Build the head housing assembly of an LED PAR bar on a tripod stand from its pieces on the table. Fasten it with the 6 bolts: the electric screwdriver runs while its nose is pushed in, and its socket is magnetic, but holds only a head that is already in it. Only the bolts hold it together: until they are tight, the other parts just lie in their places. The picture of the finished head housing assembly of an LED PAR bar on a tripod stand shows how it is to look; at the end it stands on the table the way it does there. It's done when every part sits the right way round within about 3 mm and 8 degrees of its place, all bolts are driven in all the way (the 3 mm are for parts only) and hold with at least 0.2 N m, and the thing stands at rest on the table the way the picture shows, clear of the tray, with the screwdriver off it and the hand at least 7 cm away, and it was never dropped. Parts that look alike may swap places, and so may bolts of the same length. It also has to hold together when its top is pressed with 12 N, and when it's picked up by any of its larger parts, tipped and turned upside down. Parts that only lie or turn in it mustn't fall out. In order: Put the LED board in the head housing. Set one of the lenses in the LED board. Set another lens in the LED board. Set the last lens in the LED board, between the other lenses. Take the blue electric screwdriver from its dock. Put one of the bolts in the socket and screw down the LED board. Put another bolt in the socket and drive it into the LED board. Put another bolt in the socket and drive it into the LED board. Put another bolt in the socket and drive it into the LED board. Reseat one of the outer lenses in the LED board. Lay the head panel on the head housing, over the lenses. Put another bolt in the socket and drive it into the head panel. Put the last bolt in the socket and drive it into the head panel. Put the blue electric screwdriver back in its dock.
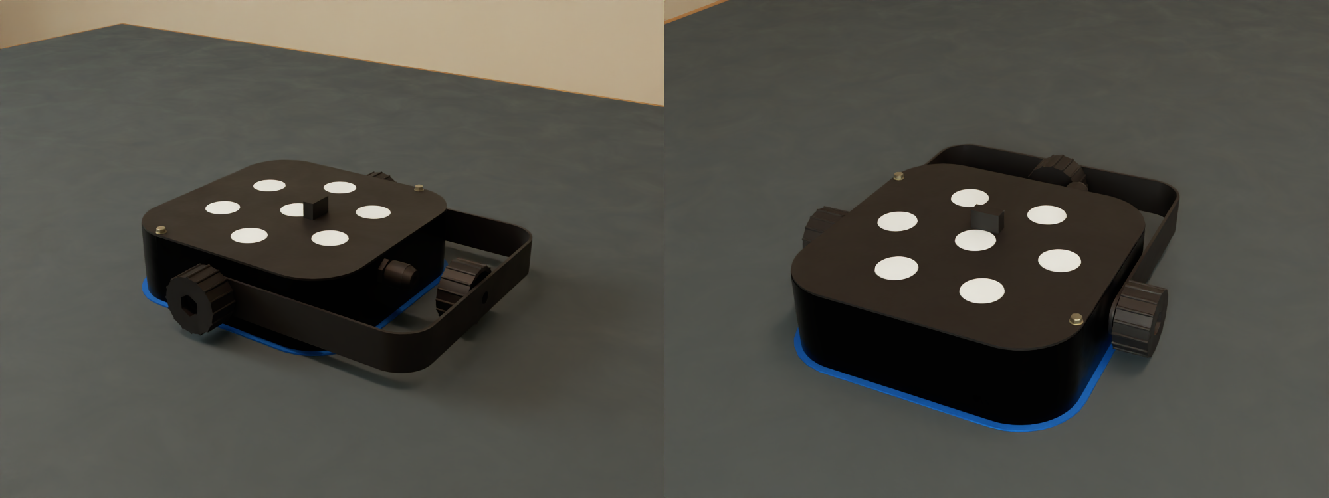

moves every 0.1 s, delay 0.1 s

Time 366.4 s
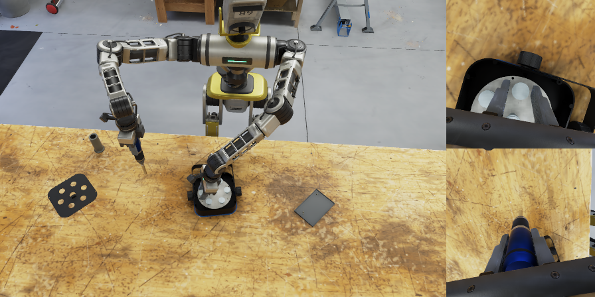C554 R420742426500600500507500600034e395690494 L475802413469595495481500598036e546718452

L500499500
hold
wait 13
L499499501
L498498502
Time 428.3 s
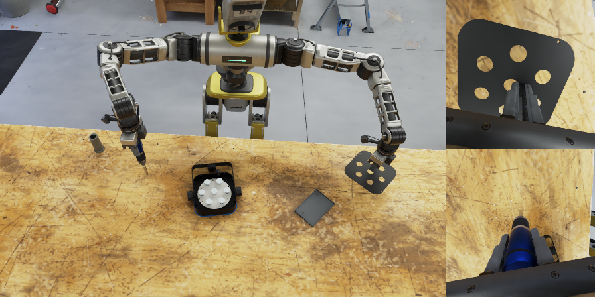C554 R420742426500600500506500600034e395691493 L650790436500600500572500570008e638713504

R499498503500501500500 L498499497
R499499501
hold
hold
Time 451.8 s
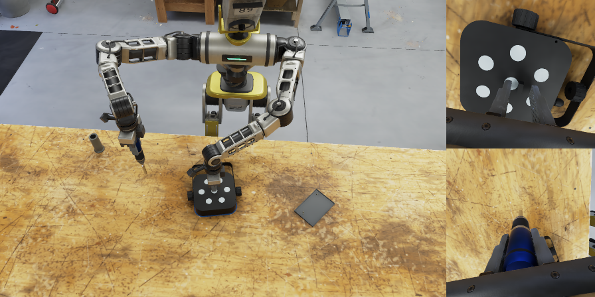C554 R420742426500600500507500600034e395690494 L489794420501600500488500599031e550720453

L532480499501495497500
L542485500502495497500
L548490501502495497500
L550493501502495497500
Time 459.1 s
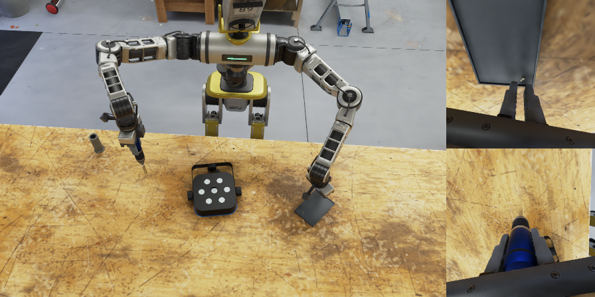C554 R420742426500600500507500600034e394690494 L598808420526595517446500584013e612720466

L501504500
hold
hold
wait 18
L500500500500500500495
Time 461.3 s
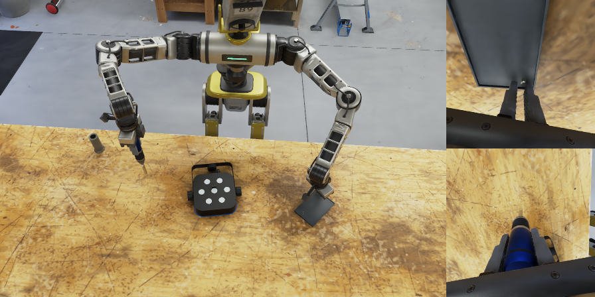C554 R420742426500600500507500600034e394690494 L599809420526595517446500584013e612720466

hold
hold
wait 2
L498501500
L497501499
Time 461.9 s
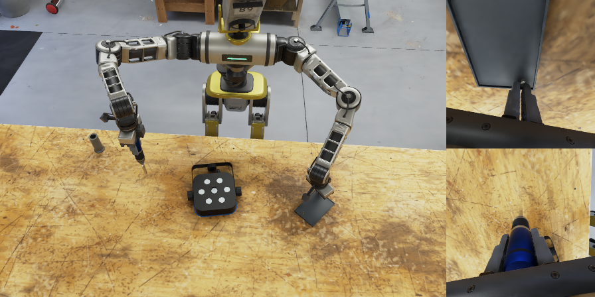C554 R420742426500600500507500600034e394690494 L599809420526595517446500584005e612720466

L498501499
L499501499
L499501500
L499501500
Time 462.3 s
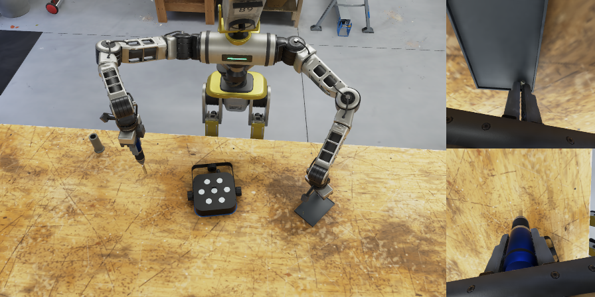C554 R420742426500600500507500600034e394690494 L598810419526595517446500584005e611721466

L499502500500501500495
hold
L500500500500500501500
L500496500
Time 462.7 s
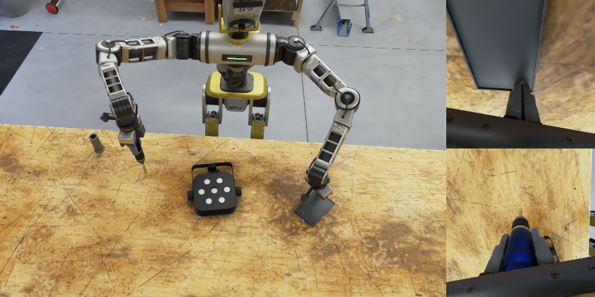C554 R420742426500600500507500600034e394690494 L598810419527595517447500585002e611721466

L500490500499500502500
L499484501498501506500
L499480501496502510500
L495476500495503514500
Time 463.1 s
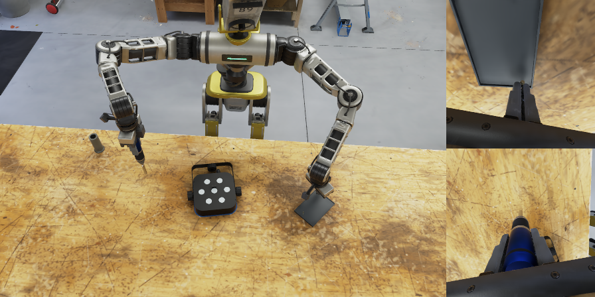C554 R420742426500600500507500600034e394690494 L597805419520597514448499585002e616717470

R501497500 L489473501495504516500
R506494500 L481472502495504517500e518488518
R514490501 L476475503495504517500
R528488501 L471480504494503517500
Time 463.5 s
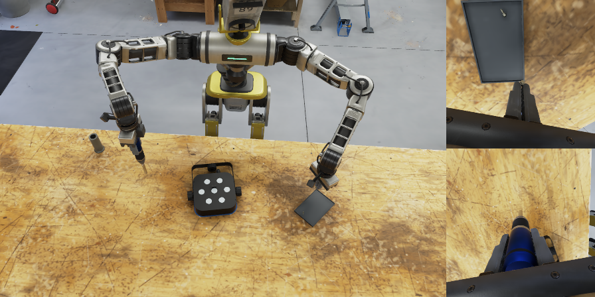C554 R422741426500600500507500600034e395689493 L591793420498600505454494588002e624713478

R540489501 L468485505494503517500
R549490500 L466490505495504517500
R551492500 L465493505495504517500
R551494501 L464495504494504517500
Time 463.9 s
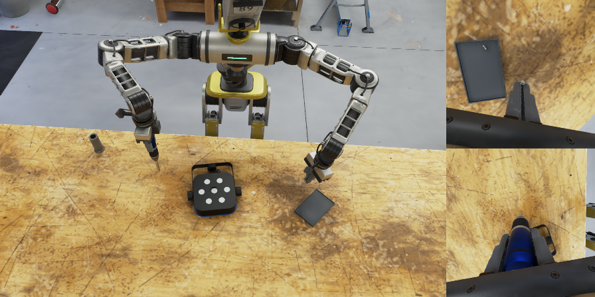C554 R437737427500600500507500600034e399686488 L579787421476597499459491591002e627713482

R551495501e524490482 L464497505494503517500
R551497501 L464499505495503517500e502507503
R550497500 L464500505495504516500
R550497500 L464501504494504516500
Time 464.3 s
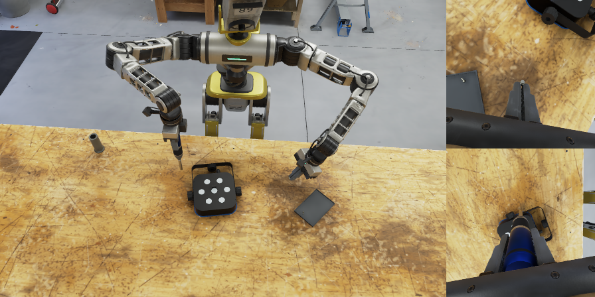C554 R462735427500600500507500600034e413681478 L561786423450586492467490594002e629717484

R550498500 L464503505494504517500
R551499500e534492482 L464504505494504517500
R551500500 L464505505494503517500
R551501500 L465505505494503517500
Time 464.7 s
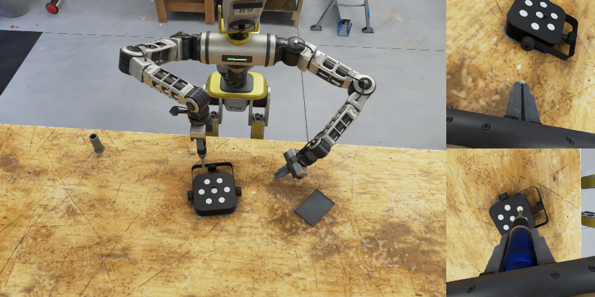C554 R484735427500600500507500600034e428679470 L545787425430570488476492597002e627724483

R551501500 L466505505494504517500
R550501500 L468505504494504517500
R549502501 L470505504495503516500
R545505501e540502494 L474504504494504516500
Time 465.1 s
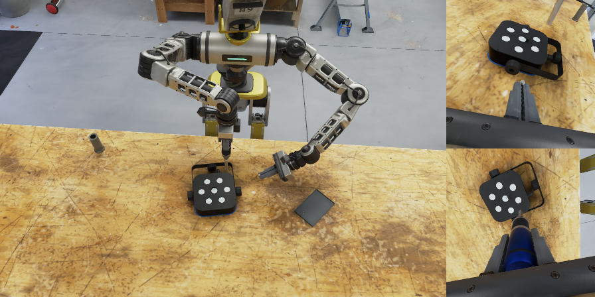C554 R503736428500600500507500600034e442679465 L532789427416552488482494598002e624733483

R539507500 L480503503494504516500
R528508500 L487502502495503514500
R518510501 L492500501496502511500
R508510500 L496500501498501506500
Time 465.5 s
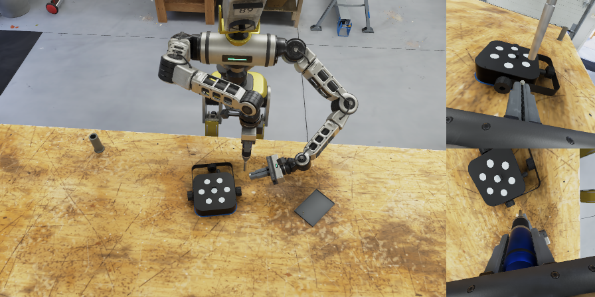C554 R520739428500600500507500600034e457681463 L524791428405531489488499599002e619747486

R502509500 L498500501499500502500
hold
L500500500
hold
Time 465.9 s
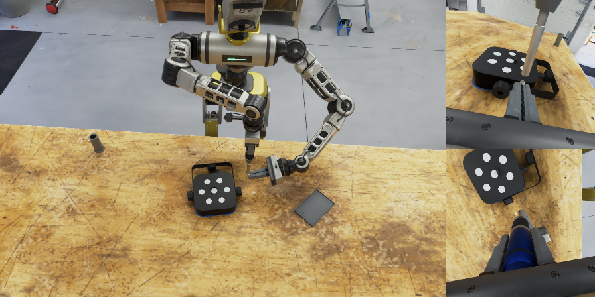C554 R522743428500600500507500600034e459683462 L522791428404525489488500599002e617750487

R500499500
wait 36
R500499500
R501501500
R503503500
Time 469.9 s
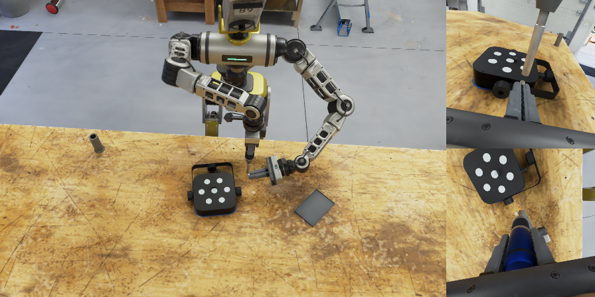C554 R522743428500600500507500600034e459683462 L523791428404525489488500599002e617750487

R504504500
R504504500
R502504500 L500499500
R501504500500501500500
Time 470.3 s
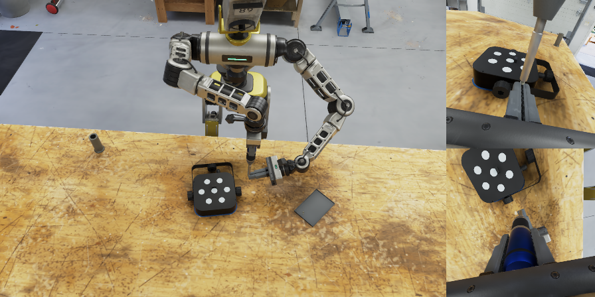C554 R523746428500600500507500600034e460684462 L523791428404525489488500599002e617750487

R500503500500508500500
R500502500500516500500
R500501500500519500500
R500501501500519500500
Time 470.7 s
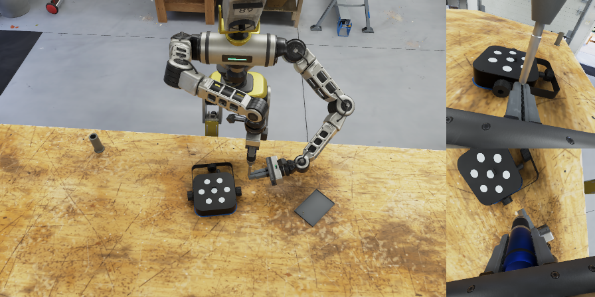C554 R524746428500600500522500597034e460684462 L523791428404526489488500599002e617750487

R500501501500519500500
R500501501500519500500
R500501501500519500500
R500502501500520500500
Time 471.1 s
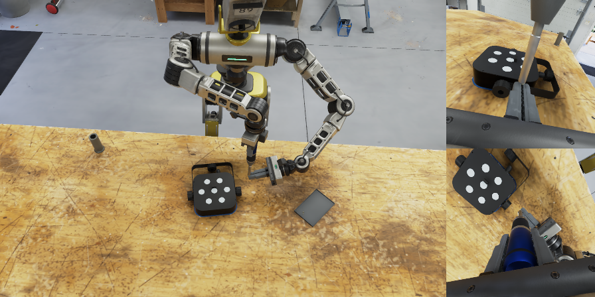C554 R523746428500600500549500587034e461683462 L523791428404526489488500599002e617750487

R500502501500520499500e501495502
R500502501500519499500
R501501501500519500500
R501501501501519500500
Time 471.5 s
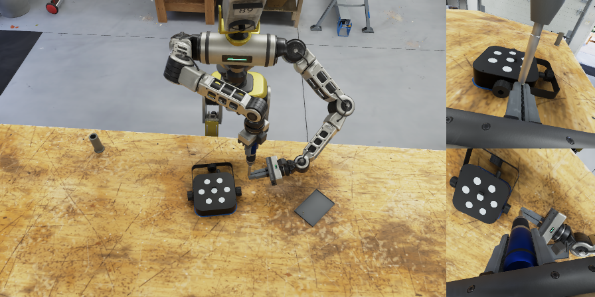C554 R523746428500600499572500569034e461681463 L523791428404526489488500599002e617750486

R501502501501519500500
R500502501500519499500
R500502501500520499500
R500502501500520499500
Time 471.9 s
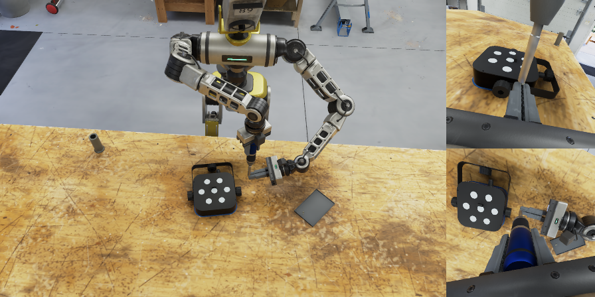C554 R523746428500600499589500545034e462679464 L523791428404526489488500599002e617750486

R501502501501519500500
R501502501501518500500
R500502501500511500500
R500502501500504499500
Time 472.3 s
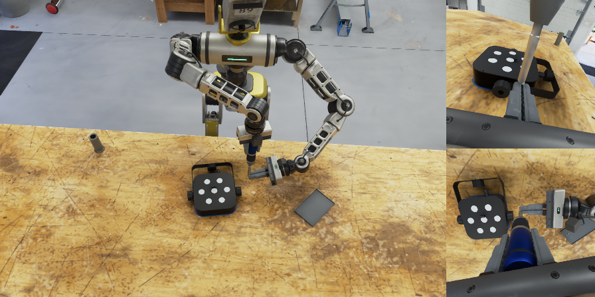C554 R523746428500600499598501522034e463679464 L523791428404526489488500599002e617750486

hold
hold
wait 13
R501501502
R501501503501497500500
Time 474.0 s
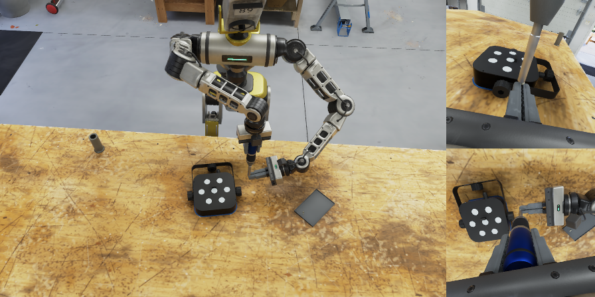C554 R523746428500600499598500518034e462678465 L523791428404526489488500599002e617750486

R501501503501490500500
R500502502501483499500
R500502501500480499500
R501501501501480499500
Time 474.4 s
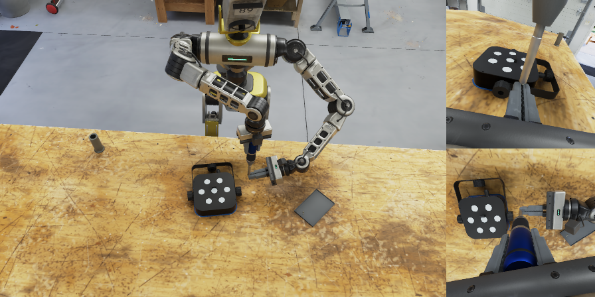C554 R523746428500600499594501534034e462679464 L523791428404525489488500599002e617750487

R501501501501480499500
R501501501501479499500
R500501501500479499500
R500501501500480499500
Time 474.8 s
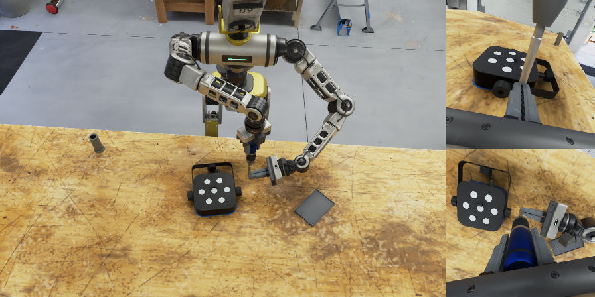C554 R523746428500600499580501560034e461681463 L523791428404525489488500599002e617750487

R501501501501480499500e499502498
R501501501501480500500
R501501501501481500500
R500501501501481499500
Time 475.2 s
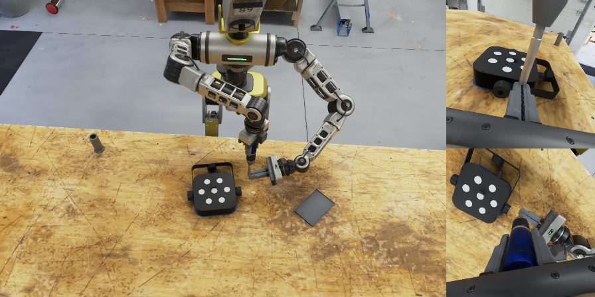C554 R523746428499600499559501581034e461682463 L523791428404525489488500599002e617749487

R500501501501481499500
R501501501501480499500
R501501500501480499500
R500500500501481499500
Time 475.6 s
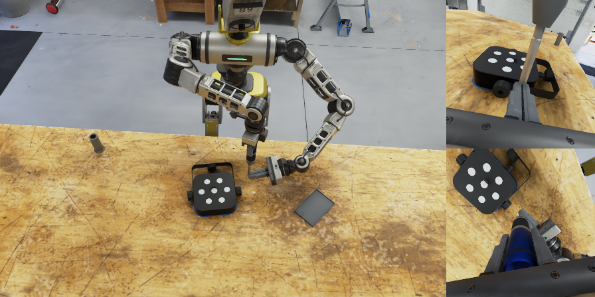C554 R523747428499600499532501595034e460683462 L523791428404526489488500599002e617749487

R500500501501481499500
R500501501501483499500
R501501501501490499500
hold
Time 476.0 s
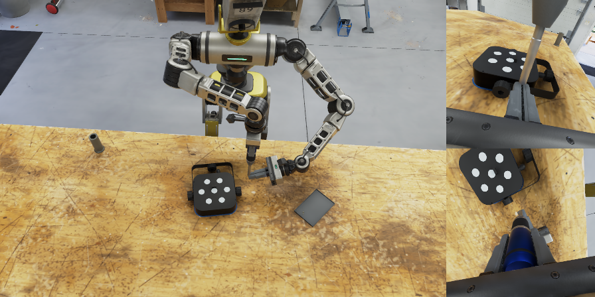C554 R523747428499600499509501600034e460684462 L523791428404526489488500599001e617749487

hold
hold
hold
hold
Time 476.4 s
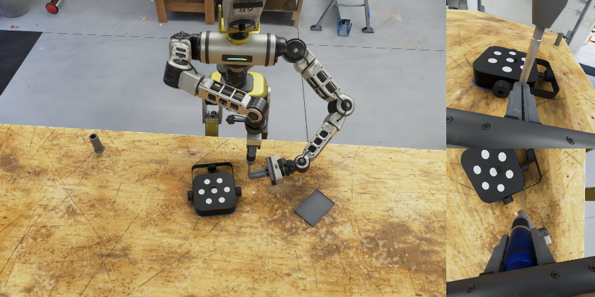C554 R523747428499600499506501600034e460685462 L523791428404526489488500599001e617749487

hold
hold
hold
hold
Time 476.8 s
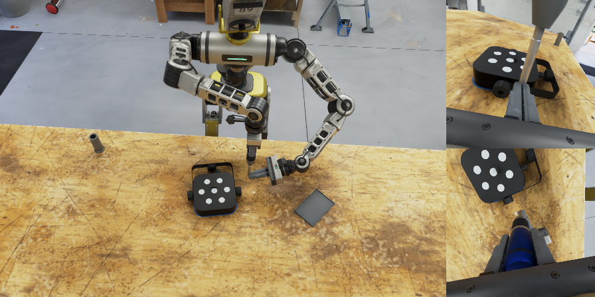C554 R523747428499600499506501600034e460685462 L523791428404525489488500599001e617749487

hold
hold
hold
hold
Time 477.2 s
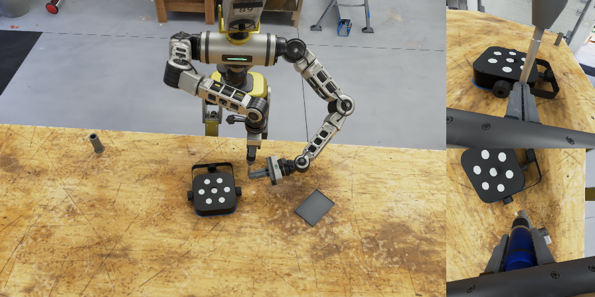C554 R523747428499600499506501600034e460685462 L523791428404525489488500599001e617749487

hold
hold
hold
hold
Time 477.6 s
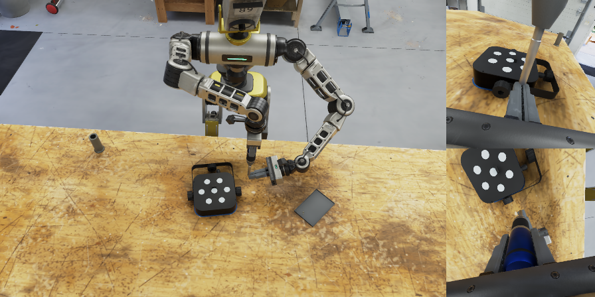C554 R523747428499600499506501600034e460685462 L523791428404525489488500599001e617749487

hold
hold
hold
hold
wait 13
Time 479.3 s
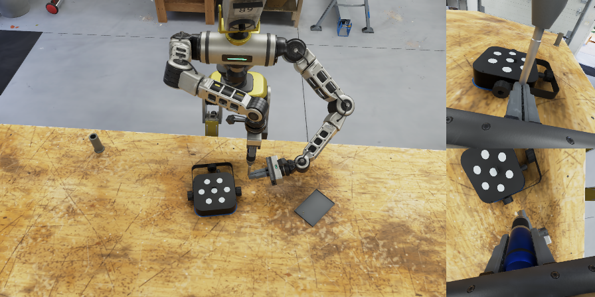C554 R523747428499600499506501600034e460685462 L523791428404525489488500599001e617749487

hold
hold
hold
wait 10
L499500500500500500519
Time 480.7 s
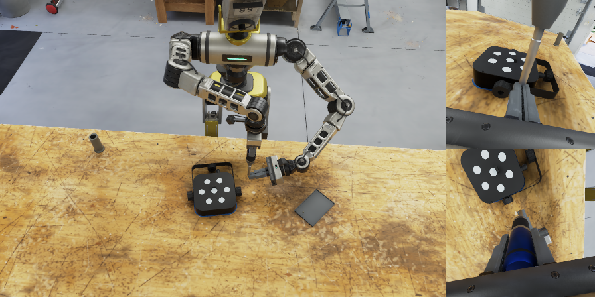C554 R523747428499600499506501600034e460685462 L523791428404525489488500599001e617749487

hold
hold
hold
R499496500 L504502501500500499500
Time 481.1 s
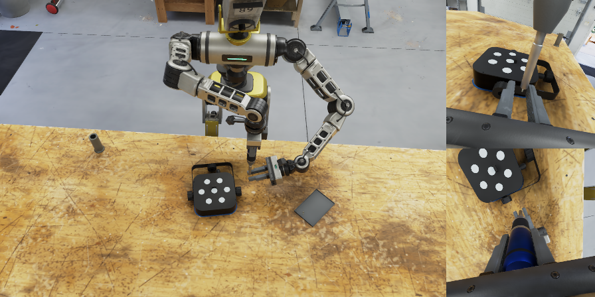C554 R524747429500600500506500600034e460685461 L522790428404525489488500599020e617749486

R499492500 L510505502501500497500
R496488499 L520506500501500493500
R489487499 L530505496501500487500
R477489499 L537501492502500483520
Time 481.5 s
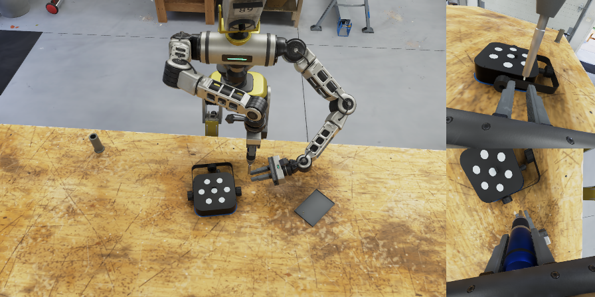C554 R522744428500600500506500600034e457683462 L529793428406533489488500599020e621744487

R465491499 L540497490502500482500
R457494499e463493507 L541493487502500483500
R454497499 L541491484502500483500e508471494
R452500500 L539490482502500482500
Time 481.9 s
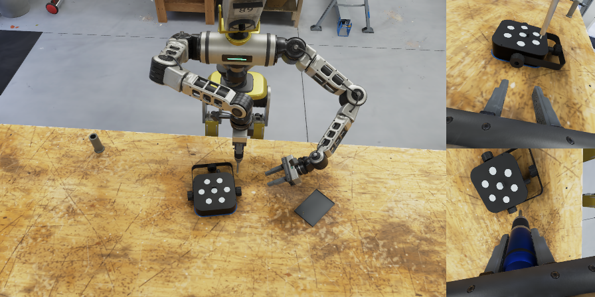C554 R509741428501600500506500600034e446681463 L544791424416553490488500599040e626735486

R451501499 L537489482502500482500
R452503499 L534490484502500482500
R453505498 L530491486502500482500
R455509499 L524494490502500483500
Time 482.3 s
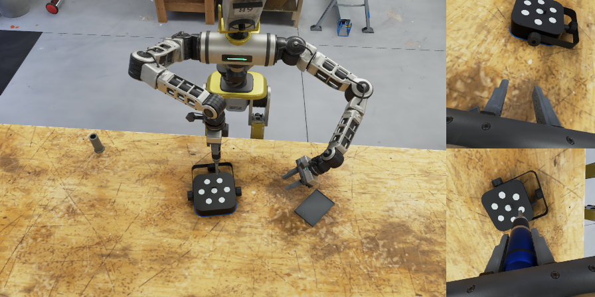C554 R486743427501600500506500600034e425682469 L562786416435576492488500599040e627723482

R458512499 L516497493501500486500
R466514499 L509499496501500491500
R477517498e487507507 L504499499
R488517499 L501500500500500499500
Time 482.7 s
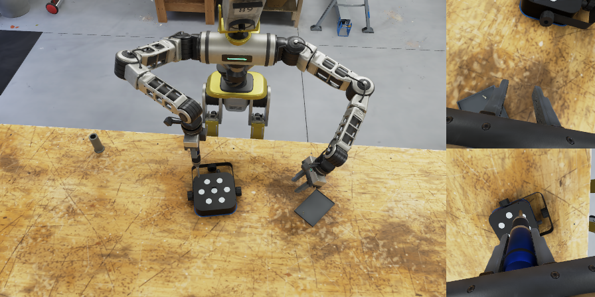C554 R469749426501600500506500600034e415687474 L568785413450586494488500599040e626721480

R495513499
R499508500
hold
hold
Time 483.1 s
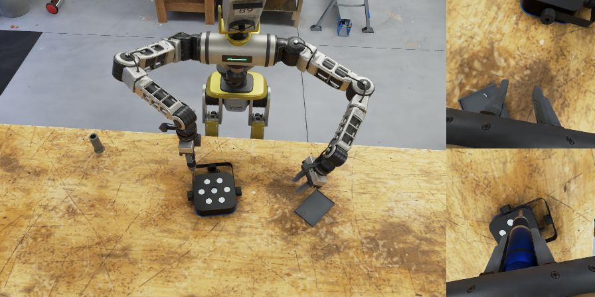C554 R467754426500600500506500600034e414688474 L568785413450586494488500599040e626721480

hold
hold
hold
hold
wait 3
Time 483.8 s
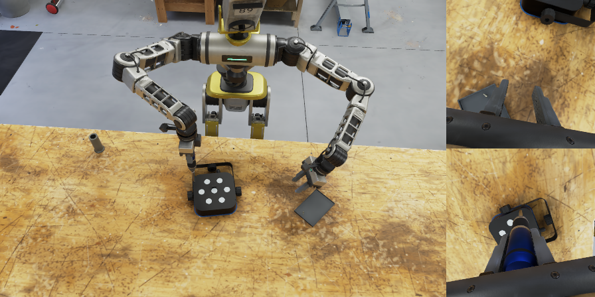C554 R467754426500600500506500600034e414688474 L568785413450586494488500599040e626721480

hold
hold
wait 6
R500499500
R499501500
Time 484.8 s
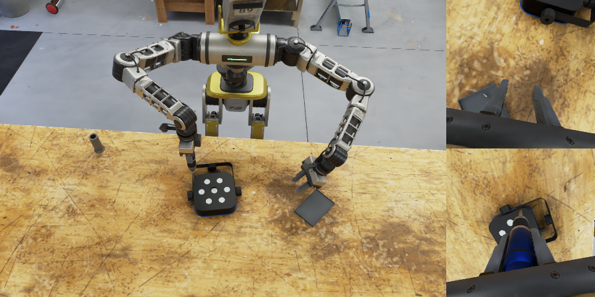C554 R467754426500600500506500600034e414688474 L568785413450586494488500599040e626721480

R498502499
R499504499
R500503500
hold
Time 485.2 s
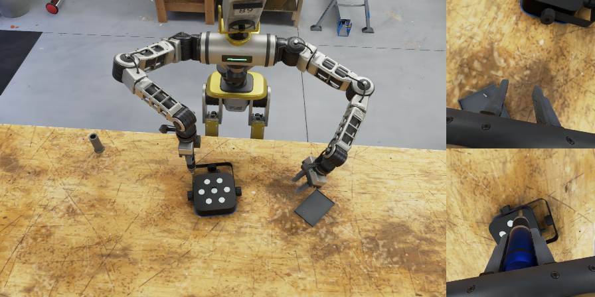C554 R467756426500600500506500600034e414689474 L568785413450586494488500599040e626721480

R500499500
hold
R500499500
hold
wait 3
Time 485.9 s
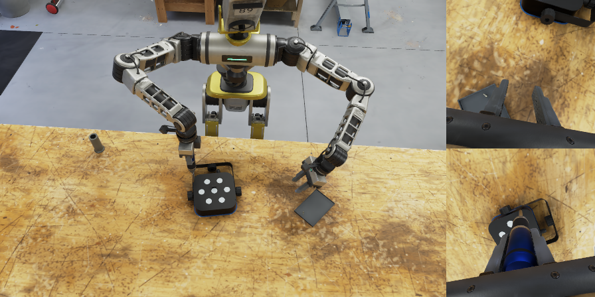C554 R467756426500600500506500600034e414689474 L568785413450586494488500599040e626721480

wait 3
R500499500
R500501500
R500503500
R500504500
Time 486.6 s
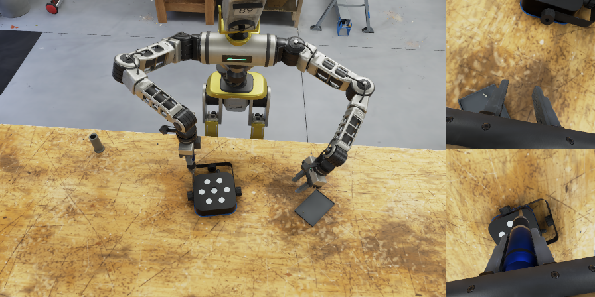C554 R467757426500600500506500600034e414689474 L568785413450586494488500599040e626721480

R500506500
R500507500
R500507500
hold
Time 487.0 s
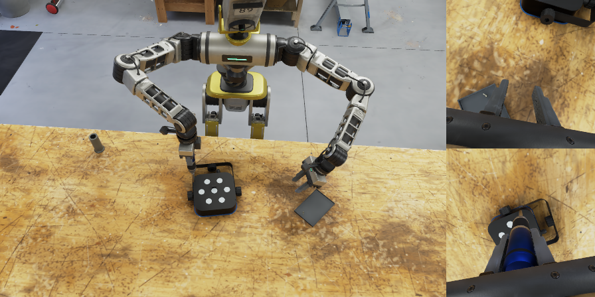C554 R467758426500600500506500600034e414690473 L568785414450586494488500599040e626721480

hold
hold
hold
hold
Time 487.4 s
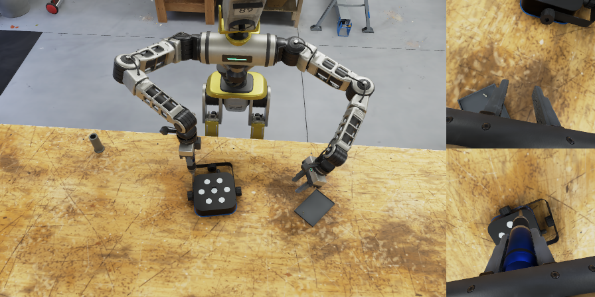C554 R467758426500600500506500600034e414690473 L568785414450586494488500599040e626721480

R500505500
hold
R500506500
hold
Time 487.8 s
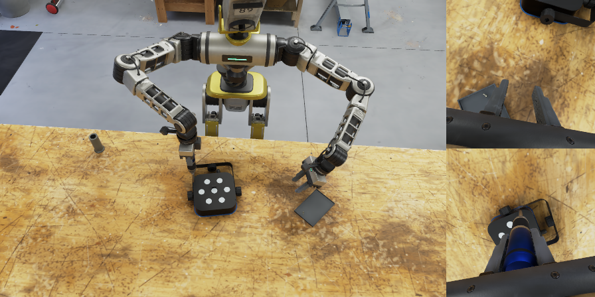C554 R467758426500600500506500600034e414690473 L568785414450586494488500599040e626721480

hold
hold
hold
hold
